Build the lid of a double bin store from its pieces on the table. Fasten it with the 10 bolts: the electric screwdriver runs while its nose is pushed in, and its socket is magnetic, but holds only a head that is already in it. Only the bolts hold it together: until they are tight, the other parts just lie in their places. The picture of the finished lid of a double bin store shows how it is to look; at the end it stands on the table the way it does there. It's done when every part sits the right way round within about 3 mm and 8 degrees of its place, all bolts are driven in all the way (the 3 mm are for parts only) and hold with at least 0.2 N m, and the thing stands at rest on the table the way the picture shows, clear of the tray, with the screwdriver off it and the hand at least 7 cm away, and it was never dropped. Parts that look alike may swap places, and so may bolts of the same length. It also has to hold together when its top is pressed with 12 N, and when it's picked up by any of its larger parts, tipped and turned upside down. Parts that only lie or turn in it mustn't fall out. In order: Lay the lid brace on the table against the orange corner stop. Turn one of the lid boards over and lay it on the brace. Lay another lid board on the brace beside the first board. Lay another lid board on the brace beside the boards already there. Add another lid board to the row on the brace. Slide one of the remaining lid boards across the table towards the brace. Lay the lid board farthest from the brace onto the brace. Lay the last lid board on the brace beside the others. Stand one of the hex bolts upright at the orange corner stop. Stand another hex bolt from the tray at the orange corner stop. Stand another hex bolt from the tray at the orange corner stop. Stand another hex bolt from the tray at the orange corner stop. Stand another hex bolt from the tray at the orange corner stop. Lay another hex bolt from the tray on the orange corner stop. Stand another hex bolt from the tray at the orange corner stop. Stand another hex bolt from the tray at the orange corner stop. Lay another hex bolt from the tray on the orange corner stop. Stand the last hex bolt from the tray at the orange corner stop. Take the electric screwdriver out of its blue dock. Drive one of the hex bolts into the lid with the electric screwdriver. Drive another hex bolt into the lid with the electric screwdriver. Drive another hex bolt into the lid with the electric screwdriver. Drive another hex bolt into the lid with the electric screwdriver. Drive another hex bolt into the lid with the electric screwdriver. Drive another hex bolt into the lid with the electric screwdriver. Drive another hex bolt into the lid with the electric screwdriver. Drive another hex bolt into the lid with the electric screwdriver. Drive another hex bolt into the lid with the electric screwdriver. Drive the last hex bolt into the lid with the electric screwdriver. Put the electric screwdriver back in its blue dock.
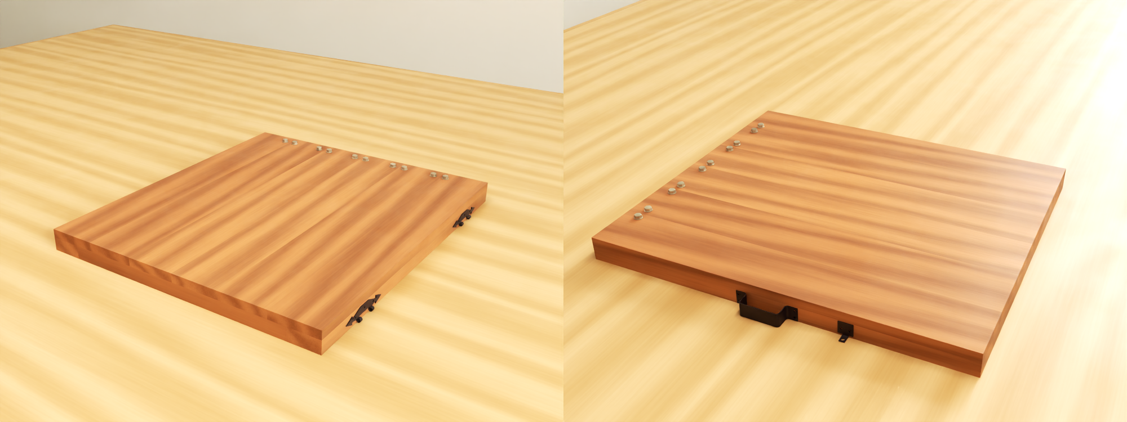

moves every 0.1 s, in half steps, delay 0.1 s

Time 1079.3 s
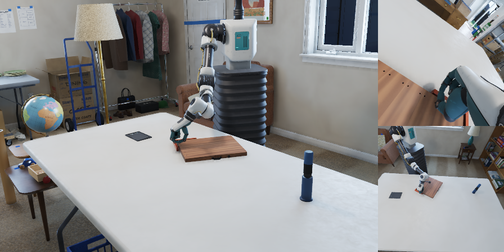C517 R478661708496600499402496481000t518541606i519553607m507545563r490543556l478542551e520599792

hold
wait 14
R500500502
R500508504500502502500t501503499
R498514504i501496497
R500516504t500503499
